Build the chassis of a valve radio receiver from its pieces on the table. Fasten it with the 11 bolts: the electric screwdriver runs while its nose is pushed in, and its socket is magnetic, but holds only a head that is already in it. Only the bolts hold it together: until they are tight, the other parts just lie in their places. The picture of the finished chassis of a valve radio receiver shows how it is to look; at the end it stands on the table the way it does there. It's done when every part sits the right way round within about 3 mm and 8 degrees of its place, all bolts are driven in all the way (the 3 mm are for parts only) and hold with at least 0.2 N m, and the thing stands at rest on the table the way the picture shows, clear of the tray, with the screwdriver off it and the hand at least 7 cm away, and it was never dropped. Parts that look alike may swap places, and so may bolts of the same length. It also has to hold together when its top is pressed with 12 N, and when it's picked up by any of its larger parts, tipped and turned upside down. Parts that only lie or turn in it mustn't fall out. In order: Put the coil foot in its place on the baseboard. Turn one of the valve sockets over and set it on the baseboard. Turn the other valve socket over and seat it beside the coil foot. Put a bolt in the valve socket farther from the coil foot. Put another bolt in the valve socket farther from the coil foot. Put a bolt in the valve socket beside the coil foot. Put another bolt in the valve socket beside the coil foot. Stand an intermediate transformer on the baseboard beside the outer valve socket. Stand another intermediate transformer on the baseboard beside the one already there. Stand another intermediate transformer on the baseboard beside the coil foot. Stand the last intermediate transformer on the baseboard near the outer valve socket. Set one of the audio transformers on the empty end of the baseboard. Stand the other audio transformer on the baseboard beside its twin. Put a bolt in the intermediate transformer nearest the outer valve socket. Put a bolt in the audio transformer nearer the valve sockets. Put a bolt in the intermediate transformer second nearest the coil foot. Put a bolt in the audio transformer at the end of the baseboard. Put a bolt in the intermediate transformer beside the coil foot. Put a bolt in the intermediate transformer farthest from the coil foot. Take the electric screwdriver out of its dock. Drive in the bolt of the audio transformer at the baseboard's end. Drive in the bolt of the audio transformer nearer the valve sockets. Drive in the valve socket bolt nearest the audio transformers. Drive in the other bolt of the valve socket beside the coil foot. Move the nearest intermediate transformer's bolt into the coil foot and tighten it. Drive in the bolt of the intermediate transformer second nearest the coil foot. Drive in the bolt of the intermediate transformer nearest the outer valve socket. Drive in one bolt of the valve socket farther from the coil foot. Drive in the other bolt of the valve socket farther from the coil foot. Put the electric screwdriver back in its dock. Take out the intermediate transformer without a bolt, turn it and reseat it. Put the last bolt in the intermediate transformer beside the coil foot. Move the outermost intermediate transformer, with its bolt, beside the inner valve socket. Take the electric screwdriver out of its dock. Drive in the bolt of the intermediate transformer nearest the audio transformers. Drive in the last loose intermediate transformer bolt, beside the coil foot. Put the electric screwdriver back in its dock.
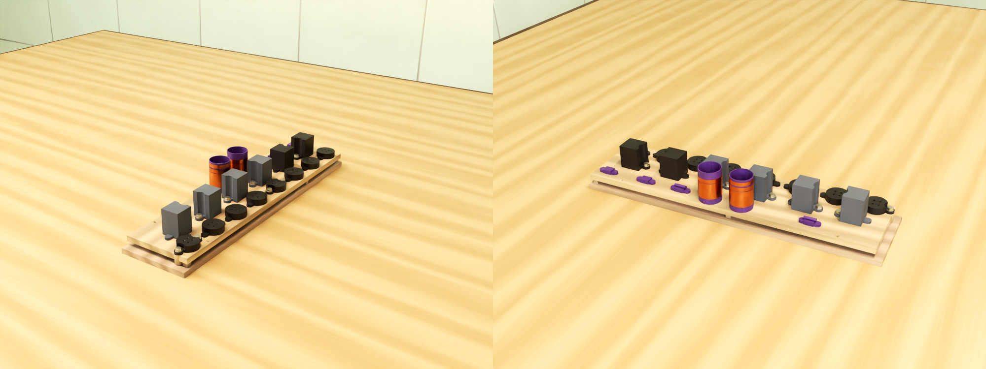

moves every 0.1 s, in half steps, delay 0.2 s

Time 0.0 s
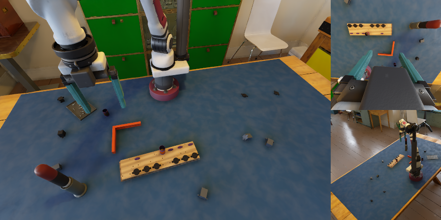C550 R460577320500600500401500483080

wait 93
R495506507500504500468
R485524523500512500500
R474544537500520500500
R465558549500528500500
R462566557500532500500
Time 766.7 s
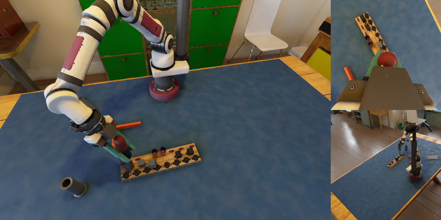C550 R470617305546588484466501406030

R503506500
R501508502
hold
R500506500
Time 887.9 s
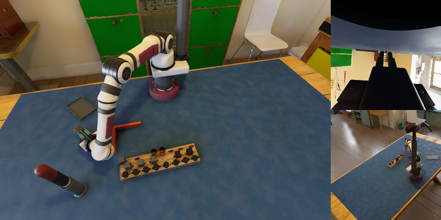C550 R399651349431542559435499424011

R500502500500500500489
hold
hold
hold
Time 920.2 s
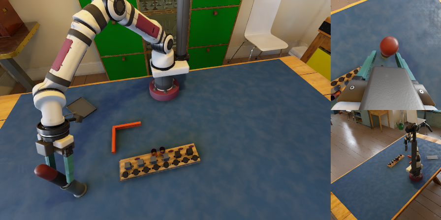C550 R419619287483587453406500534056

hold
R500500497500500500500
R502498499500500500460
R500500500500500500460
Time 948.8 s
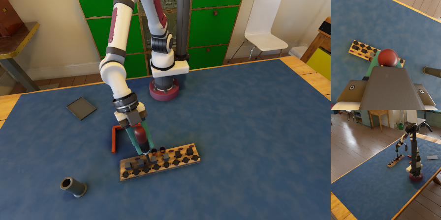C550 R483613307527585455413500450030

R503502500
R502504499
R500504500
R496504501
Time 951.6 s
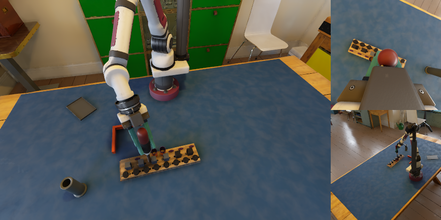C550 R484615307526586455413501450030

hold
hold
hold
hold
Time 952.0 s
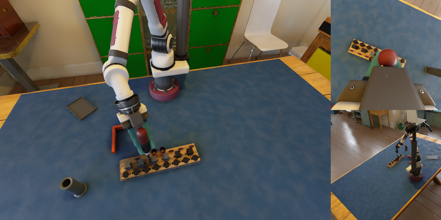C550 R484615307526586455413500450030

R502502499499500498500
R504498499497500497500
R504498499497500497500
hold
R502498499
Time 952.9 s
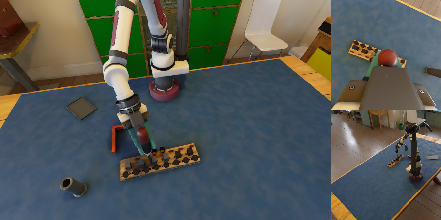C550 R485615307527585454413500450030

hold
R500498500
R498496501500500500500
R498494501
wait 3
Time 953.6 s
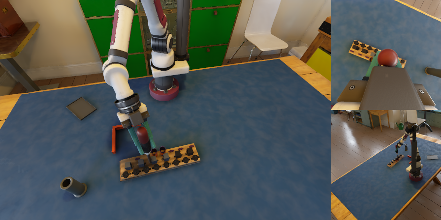C550 R484614307527585454413500450030

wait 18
R500500500
R499502498
R500502500
R498500504
hold
R496500501
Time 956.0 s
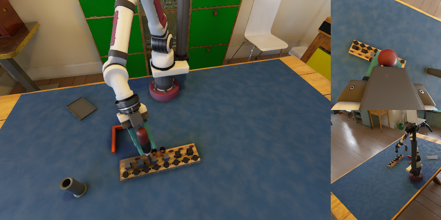C550 R484615307527585455413500450030

R496500498
R497500497
R503500497
R506500501
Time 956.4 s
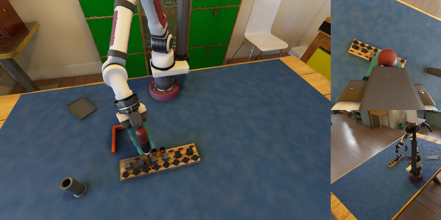C550 R484615307527585455413501450030

R504498502
R501494502
hold
R500498500
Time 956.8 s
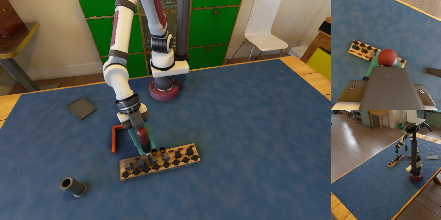C550 R484615307527585454413500450030

R500502500
R498504501
R498506501
R500506500
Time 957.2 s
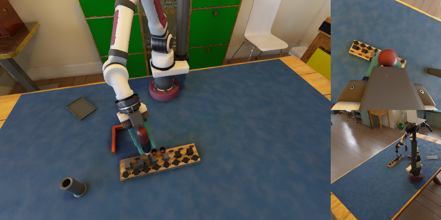C550 R484614307527585455413500450030

hold
R502504499
hold
hold
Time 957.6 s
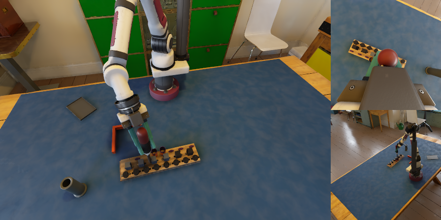C550 R484615307527585454413500450030

hold
R502504499
hold
R502504499
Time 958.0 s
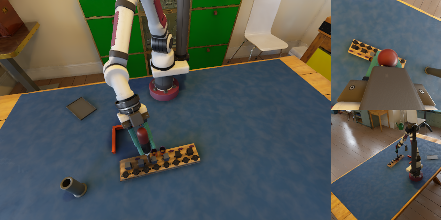C550 R484615307526585455413500450030

R503504500
R503506500
hold
R503506500
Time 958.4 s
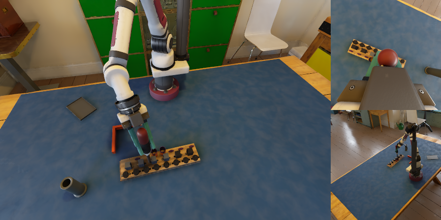C550 R484615307526585454413500450030

hold
R502506499
hold
hold
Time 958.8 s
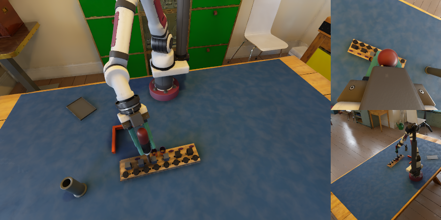C550 R484616307526585455413500450030

hold
R502504499
hold
hold
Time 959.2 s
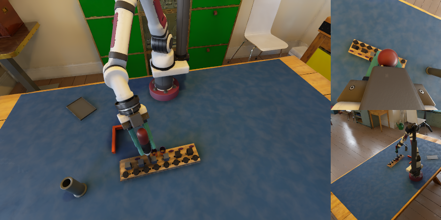C550 R484616307527585455413501450030

R499506498
hold
hold
R502504499
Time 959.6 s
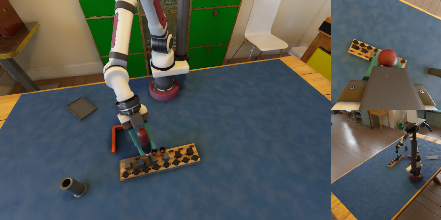C550 R484616307527585455413501450030

hold
R502506499
hold
hold
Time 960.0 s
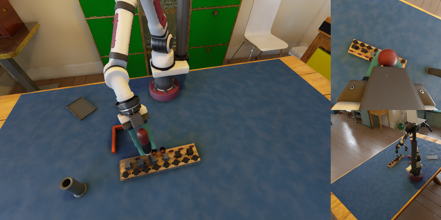C550 R484616307527585455413501450030

hold
hold
hold
hold
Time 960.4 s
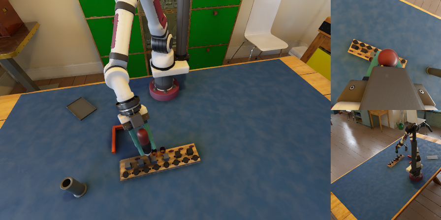C550 R484616307527585455413501450030

R500506497
hold
hold
hold
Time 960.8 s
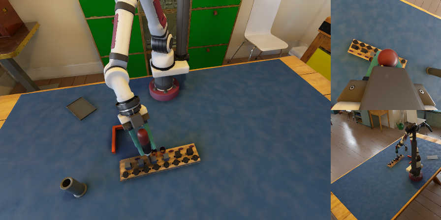C550 R484617307527585455413501450030

hold
hold
R500506497
hold
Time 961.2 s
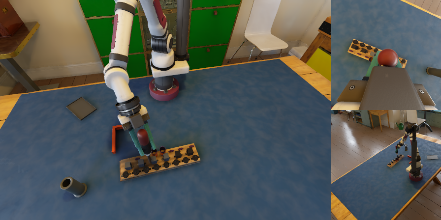C550 R484617307527585455413501450030

hold
hold
hold
R500506500
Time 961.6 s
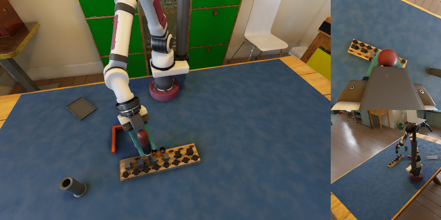C550 R484617307527585455414501450030

hold
hold
hold
hold
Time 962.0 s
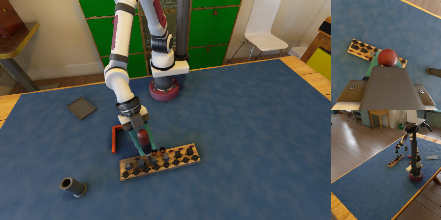C550 R484617307527585455413501450030

R500502497
R499500498
R499500498
hold
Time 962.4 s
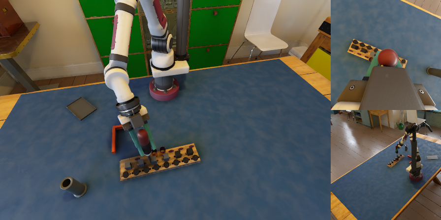C550 R484617307527585455413501450030

hold
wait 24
R499502498
R496502501497500497500
R487502503497500490500
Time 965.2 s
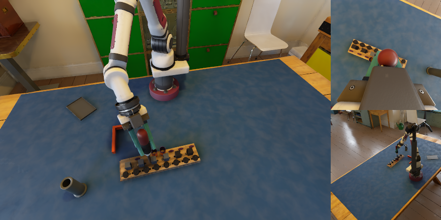C550 R484617307527585455413501450030

R478502505496500483500
R469502507495500475500
R464504506494502471500
R464506506494502471500
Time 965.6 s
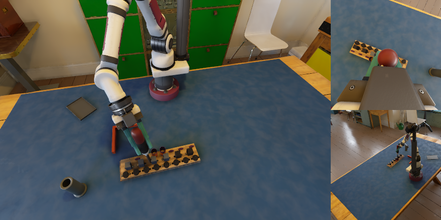C550 R481616308536580453414509449030

R465508505496502473500
R471506506496502480500
R480504504497502487500
R488500502499500496500
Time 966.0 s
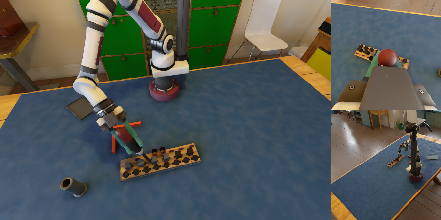C550 R474617309554567449418527449030

R494498502
R498494501
R500488500
R493468501
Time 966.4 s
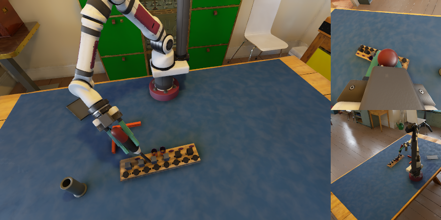C550 R472617310556565449419529448030

R486448501500502500500
R461436488501506504500
R436434470503510510500
R419442458506514516500
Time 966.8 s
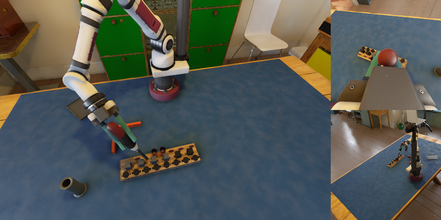C550 R469609310555565448419529450030

R414450452507518518500
R410458447507520521500
R407466447507520521500
R403470445507520521500
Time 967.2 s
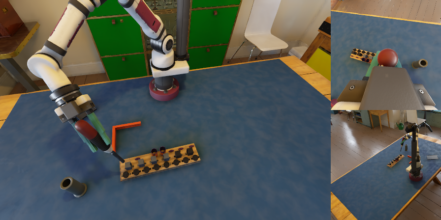C550 R449597300539575447410520461030

R402470444506520523500
R402480444506522523500
R405494444505522522500
R430528459503516516500
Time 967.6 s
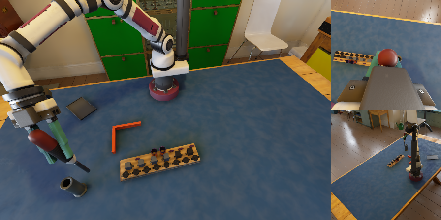C550 R429591288520583448403508476030

R465566480
R489586493498502504500
R500590500
R504578502
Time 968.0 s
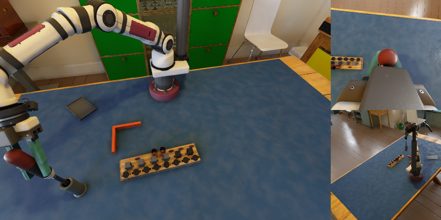C550 R419600283510585448402501482030

R504560502
R503536503
hold
hold
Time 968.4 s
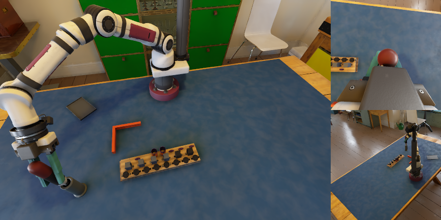C550 R420616283509585448402500482030

R500498500
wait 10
R500500500
R502504499
R502506499
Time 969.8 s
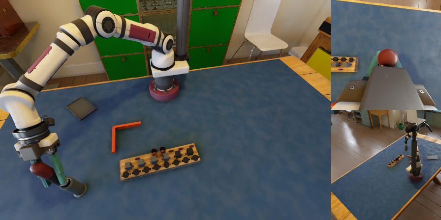C550 R420616283509585448402500482030

R500508500
R500510500
R498510501
R498508501
